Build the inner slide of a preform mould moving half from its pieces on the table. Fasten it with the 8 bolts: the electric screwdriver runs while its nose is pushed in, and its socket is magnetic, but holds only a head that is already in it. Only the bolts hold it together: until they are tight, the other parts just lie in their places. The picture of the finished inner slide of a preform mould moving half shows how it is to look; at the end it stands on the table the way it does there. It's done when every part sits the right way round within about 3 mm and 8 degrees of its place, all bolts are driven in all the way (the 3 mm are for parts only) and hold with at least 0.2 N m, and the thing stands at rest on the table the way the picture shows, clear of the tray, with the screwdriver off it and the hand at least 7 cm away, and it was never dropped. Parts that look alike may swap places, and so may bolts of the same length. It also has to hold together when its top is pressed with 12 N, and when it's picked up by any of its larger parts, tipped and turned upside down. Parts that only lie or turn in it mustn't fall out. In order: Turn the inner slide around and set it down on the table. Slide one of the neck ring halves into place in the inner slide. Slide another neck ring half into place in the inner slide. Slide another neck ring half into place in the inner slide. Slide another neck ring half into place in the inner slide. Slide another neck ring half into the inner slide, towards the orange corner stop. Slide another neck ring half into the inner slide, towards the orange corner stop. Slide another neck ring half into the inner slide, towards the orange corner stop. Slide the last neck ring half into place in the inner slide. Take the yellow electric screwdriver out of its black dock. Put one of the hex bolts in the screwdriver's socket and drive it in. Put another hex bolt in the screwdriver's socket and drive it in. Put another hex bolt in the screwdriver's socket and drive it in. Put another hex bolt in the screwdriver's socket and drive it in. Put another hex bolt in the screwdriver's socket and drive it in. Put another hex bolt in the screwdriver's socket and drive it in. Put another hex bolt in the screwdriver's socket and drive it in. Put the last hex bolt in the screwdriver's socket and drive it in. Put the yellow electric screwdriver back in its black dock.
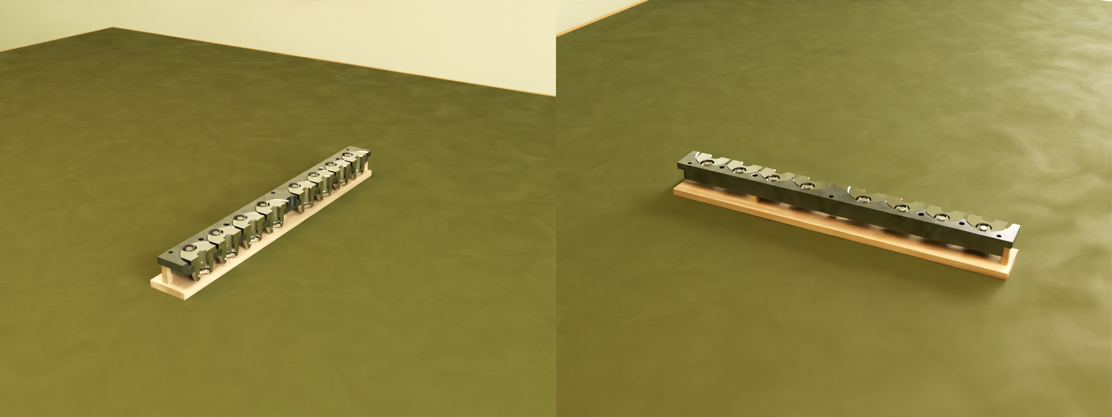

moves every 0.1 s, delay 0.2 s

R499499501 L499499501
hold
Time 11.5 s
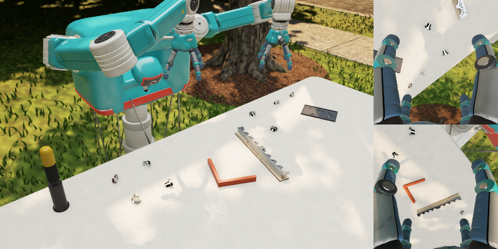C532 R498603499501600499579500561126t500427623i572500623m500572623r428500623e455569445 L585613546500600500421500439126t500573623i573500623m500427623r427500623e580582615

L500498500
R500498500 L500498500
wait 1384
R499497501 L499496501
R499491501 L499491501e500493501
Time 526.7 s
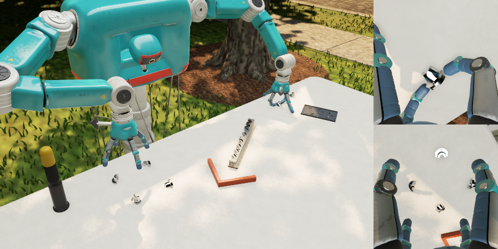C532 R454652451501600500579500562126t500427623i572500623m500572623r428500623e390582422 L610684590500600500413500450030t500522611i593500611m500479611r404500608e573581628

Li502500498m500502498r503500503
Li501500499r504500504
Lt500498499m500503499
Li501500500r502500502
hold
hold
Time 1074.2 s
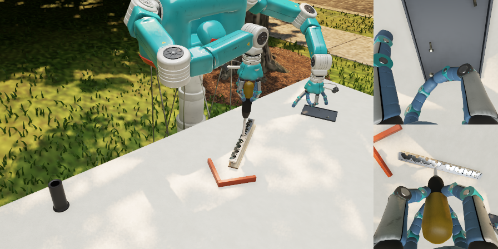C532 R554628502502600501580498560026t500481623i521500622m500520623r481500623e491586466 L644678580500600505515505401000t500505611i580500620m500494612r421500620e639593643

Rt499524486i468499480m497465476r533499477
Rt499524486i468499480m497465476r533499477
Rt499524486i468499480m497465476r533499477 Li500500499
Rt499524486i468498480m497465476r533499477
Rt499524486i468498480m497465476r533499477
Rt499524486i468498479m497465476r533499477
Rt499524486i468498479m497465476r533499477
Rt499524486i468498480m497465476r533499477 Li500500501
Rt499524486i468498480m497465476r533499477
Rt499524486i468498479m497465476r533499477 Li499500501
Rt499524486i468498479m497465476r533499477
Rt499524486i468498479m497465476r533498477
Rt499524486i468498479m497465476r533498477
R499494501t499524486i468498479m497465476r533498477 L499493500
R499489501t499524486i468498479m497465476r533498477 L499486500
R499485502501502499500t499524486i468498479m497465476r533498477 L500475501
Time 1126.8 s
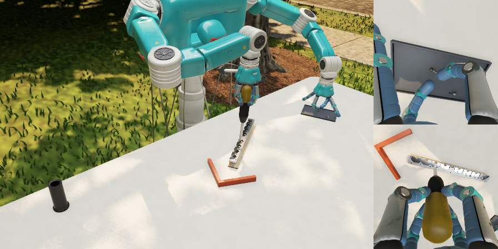C532 R550628495502600501580498560026t500481623i521500622m500521623r481500623e485585463 L653678573500600500586500551011t500512611i592500612m500488611r402500607e638597638

Ri468496479m499466477r533496477
Ri468496479m499466477r533496477 Li504500496
Ri468496479m499466477r533496477 Lr501500501
Ri468496479m499466477r533496477
Ri468496479m499466477r533496477 Li505500496
Ri468496479m499466477r533496477
Ri468496479m499466477r533496477
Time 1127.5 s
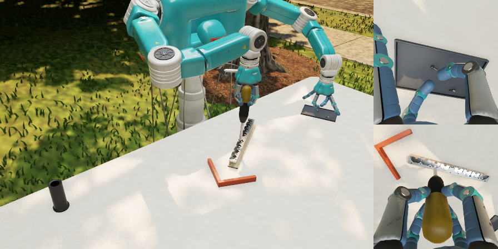C532 R551628495501600501580498560026t500481623i521500622m500521623r481500623e485585463 L653677573500600500586500551011t500512611i592500612m500488611r404500608e639596639

Ri468496479m499466477r533496477
Ri468496479m499466477r533496477
Ri468496479m499466477r533496477
Ri468496479m499466477r533496477
Ri468496479m499466477r533496477
Ri468496479m499466477r533496477
Ri468496479m499466477r533496477
Ri468496479m499466477r533496477
Ri468496479m499466477r533496477
Ri468496479m499466477r533496477
Ri468496479m499466477r533496477
Ri468496479m499466477r533496477
Ri468496479m499466477r533496477
Ri468495479m499466477r533496477 L500500501
Ri468495479m499466477r533496477 L500502501499500499500
Ri468495479m499466477r533496477 L499504500
Ri468495479m499466477r533496477 L499504500499501499500
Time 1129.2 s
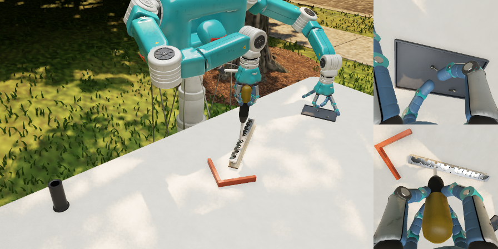C532 R551628495502600501580498560026t500481623i521500622m500521623r481500623e485585463 L653678573500600500586500551011t500512611i596500609m500488611r404500608e638597639

Ri468495479m499466477r533496477 L500503501499501499500
Ri468495479m499466477r533496477 L500503501
Ri468495479m499466477r533496477 L500503501499500500500
Ri468495479m499466477r533496477 L499503500
Ri468495479m499466477r533496477 L499503500
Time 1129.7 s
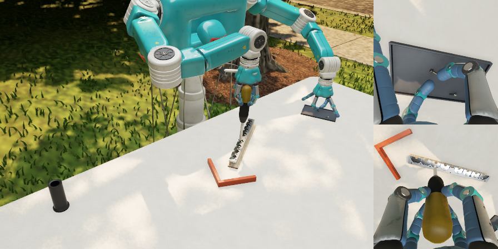C532 R551628495502600501580498560026t500481623i521500622m500521623r481500623e485585463 L653681572502600498587500550011t500512611i596500609m500488611r404500608e638598639

Ri468495479m499466477r533496477 L499503501
Ri468495479m499466477r533496477 L499502501
Ri468495479m499466477r533496477 L499501500
Ri468495479m499466477r533496477 L500500500
Ri468495479m499466477r533496477 L500500501
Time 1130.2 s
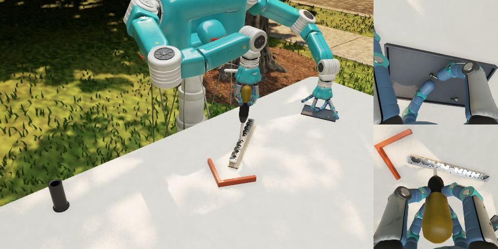C532 R551628495502600501580498560026t500481623i521500622m500521623r481500623e485585463 L653683572501600497587500550011t500512611i596500609m500488611r404500608e637600638

Ri468495479m499466477r533496477 L499500501
Ri468495479m499466477r533496477 L500499501
Ri468495479m499466477r533496477 L499498501t500500501m500500501
Ri468495479m499466477r533496477
Ri468495479m499466477r533496477
Ri468495479m499466477r533496477
Ri468495479m499466477r533496477
Ri468495479m499466477r533496477
Ri468495479m499466477r533496477 Lt500498500m500502500
Ri468495479m499466477r533496477 Lt500495500m500505500
Ri468495479m499466477r533496477
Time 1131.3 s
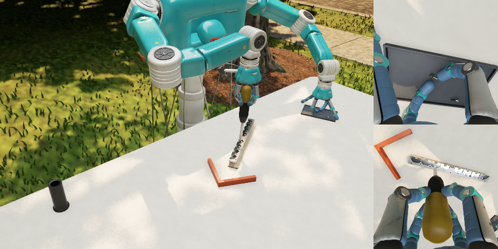C532 R550628495502600501580498560026t500481623i521500622m500521623r481500623e485585463 L653683572501600497587500550009t500511611i596500609m500488611r404500608e637600638

Ri468495479m499466477r533496477 Lt500495500m500505500
Ri468495479m499466477r533496477 Lt500495500m500505500
Ri468495479m499466477r533496477 Lt500499500m500501500
Ri468495479m499466477r533496477 Lt500499499i499500501m500503498r502500501
Ri468495479m499466477r533496477 Lt500499498i497500502m500503497r503500503
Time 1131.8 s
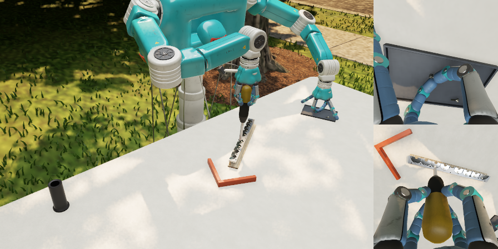C532 R550628495502600501580498560026t500481623i521500622m500521623r481500623e485585463 L653683572501600497587500550000t500505612i596500609m500494612r404500608e637600638

Ri468495479m499466477r533496477 Lt500497498i496500503m500504497r504500503
Ri468495479m499466477r533496477 Lt500496498i496500504m500506497r505500504
Ri468495479m499466477r533496477 Li495500504m500507496r505500504
Ri468495479m499466477r533496477 Li495500504r505500504
Ri468495479m499466477r533496477 Lt500496497i495500504r505500504
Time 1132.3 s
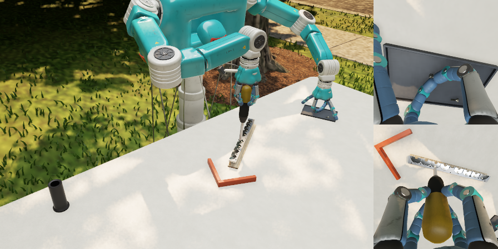C532 R550628495502600501580498560026t500481623i521500622m500521623r481500623e485585463 L653683572502600497587500550000t500505611i591500613m500494611r407500612e637600638

Ri468495479m499466477r533496477 L500496501i495500504r505500504
Ri468495479m499466477r533495477 L500490501r505500504
Ri468495479m499466477r533495477 L500487500i495500503r505500504
Ri468495479m499466477r533495477 L499488500i498500501r505500504
Ri468495479m499466477r533495477 L499491500r503500502
Ri468495479m499466477r533495477 Li497500502
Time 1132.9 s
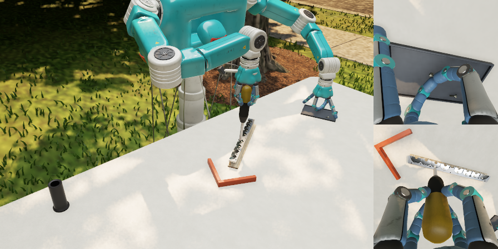C532 R551628495501600501580498560026t500481623i521500622m500521623r481500623e485585463 L653680572501600497587500550000t500505611i586500617m500494611r412500616e638598639

Ri468495479m499466477r533495477 Li495500503
Ri468495479m499466477r533495477 Lr501500501
Ri468495479m499466477r533495477 Li498500501r502500501
Ri468495479m499466477r533495477 Li498500501r501500501
Ri468495479m499466477r533495477
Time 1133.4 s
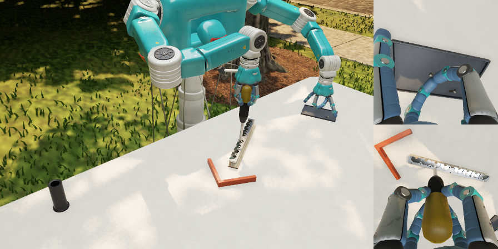C532 R551628495502600501580498560026t500481623i521500622m500521623r481500623e485585463 L653679572501600497587500550000t500505611i581500620m500494611r417500618e638597639

Ri468495479m499466477r533495477 Li498500501
Ri468495479m499466477r533495477 Lr499500499
Ri468495479m499466477r533495477
Ri468495479m499466477r533495477 Li499500500
Ri468495479m499466477r533495477
Ri468495479m499466477r533495477 Li499500500
Ri468495479m499466477r533495477 Li499500501
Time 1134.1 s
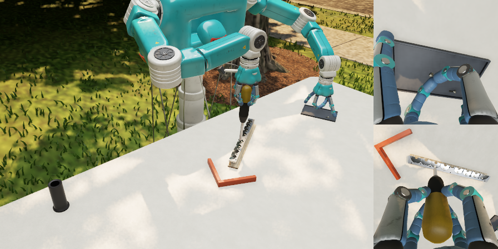C532 R551628495502600501580498560026t500481623i521500622m500521623r481500623e485585463 L653679572501600497587500550000t500505611i578500621m500494611r419500620e638597639

Ri468495479m499466477r533495477
Ri468495479m499466477r533495477
Ri468495479m499466477r533495477 Li499500500
Ri468495479m499466477r533495477 Li500500499
R499496501i468495479m499466477r533495477 L500494501
R500492501i468495479m499466477r533495477 L500488501
R500489501i468495479m499466477r533495477 L499478501
R500489501i468495479m499466477r533495477 L498469500i500500501
R499489502500501499500i468495479m499466477r533495477 L497467500499504500500
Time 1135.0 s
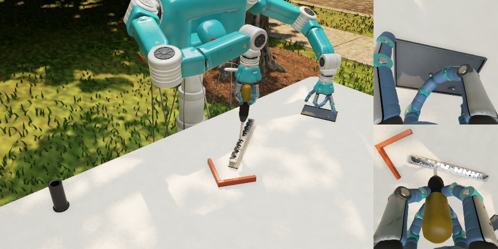C532 R551626495501600501580498560026t500481623i521500622m500521623r481500623e486584463 L653674572502600497587500550000t500505611i578500620m500494611r419500620e639595641

R499488503501502498500i468495479m499466477r533495477 L494471499498512500500
R499488505502502498500i468495479m499466477r533495477 L490478498497521501500
R499488506503502497500i468495479m499466477r533495477 L486486497496530501500
R500489508504504496500i468495479m499466477r533495477 L483492496495536501500i501500499
R500492510505505495500i468495479m499466477r533495477 L482495496494539501500
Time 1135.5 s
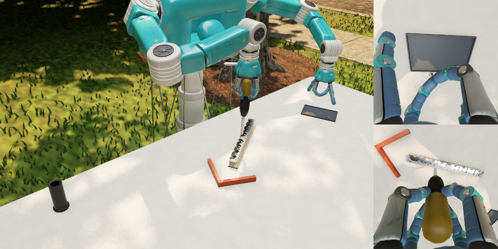C532 R551621497505600504582494557026t500481623i521500622m500521623r481500623e485583463 L649662571499600493597502522000t500505611i578500621m500494611r419500620e640588644

R501494512506506494500i468495479m499466477r533495477 L482497496493539500500
R500496512507507493500i468495479m499466477r533495477 L482498495492539499500i499500500
R500497514508508492500i468495479m499466477r533495477 L482498495491539498500
R500498516510509492500i468495479m499466477r533495477 L482498496491538498500
R501499518511509491500i468495479m499466477r533495477 L481498496491538497500
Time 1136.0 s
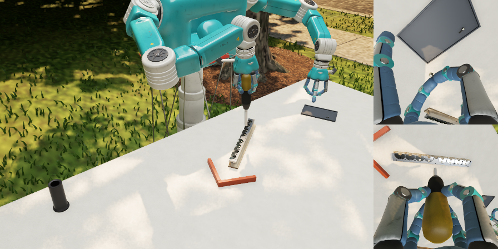C532 R552620504519597516587476543026t500481623i521500622m500521623r481500623e481587462 L638661567491598482584498445000t500505611i577500621m500494611r419500620e640587647

R501500519512509491500i468495479m499466477r533495477 L482498495490538496500
R500499519513510491500i468495479m499466477r533495477 L482498494489538495500e500498502
R500499519513510492500i468495479m499466477r533495477 L481498494488537494500
R500499518512509492500i468495479m499466477r533495477 L481498495488537493500
R500499518513508492500i468495479m499466477r533495477 L482498496488537493500
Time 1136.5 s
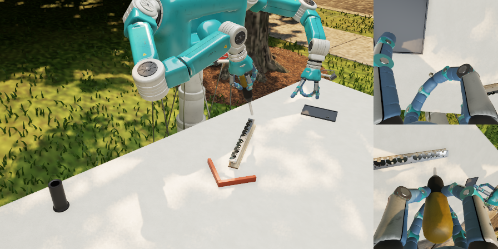C532 R553620513537588530587456522026t500481623i521500622m500521623r481500623e473598464 L629660564484595473534480408000t500505611i577500621m500494611r419500620e640587648

R501499516512508493500i468495479m499466477r533495477 L482498496487537492500
R501499516512507494500i468495479m499466477r533495477 L481498495486536491500
R501499515511506494500i468495479m499466477r533495477 L481498496486536490500
R500499513510505495500i468495479m499466477r533495477 L481498496486536490500m500507495
R500499511508504496500i468495479m499466477r533495477 L481499496485535489500
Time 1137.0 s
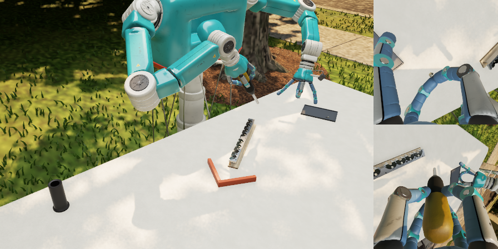C532 R554621522552574542582443498026t500481623i521500622m500521623r481500623e467608469 L619660562477590464466458416000t500505611i577500621m500494611r419500620e639588649

R501500510507504496500i468495479m499466477r533495477 L482499495485534489500
R502500508506503497500i468495479m499466477r533495477 L482498495484534488500e501500497
R503500506504502498500i468495479m499466477r533495477 L482497495483534487500
R504501504503501499500i468495479m499466477r533495477 L482497495483533486500
R504501504502500499500i468495479m499466477r533495477 L482498495483533486500
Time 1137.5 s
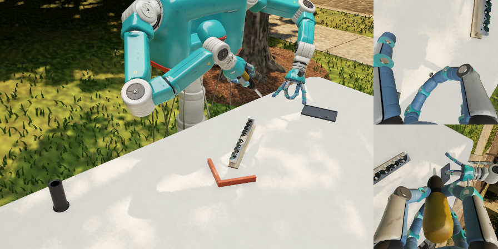C532 R555622527559566547579440486026t500481623i521500622m500521623r481500623e464615473 L609660559470584455416454469000t500505611i577500621m500494611r419500620e639589649

R503501504502500499500i468495479m499466477r533495477 L481498494482532485500
R504500502i468495479m499466477r533495477 L481498494482531484500
R504500501i468495479m499466477r533495477 L481498495482530484500
R505500501i468495479m499466477r533495477 L481496496483527485500
R504500501i468495479m499466477r533495477 L483495497486521488500
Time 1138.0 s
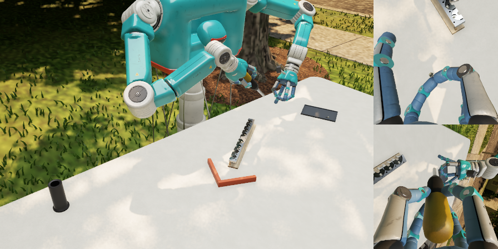C532 R557624528559564549578439484026t500481623i521500622m500521623r481500623e465617474 L599660556465578448408482535000t500505611i577500621m500494611r419500620e639591647

R503500501i468495479m499466477r533495478 L485494498491513492500
R503500501i468495479m499466477r533495478 L487494499496507496500
R503499501i468495479m499466477r533495477 L490495500
R502498500i468495479m499466477r533495477 L493495500
R500498500i468495479m499466477r533495477
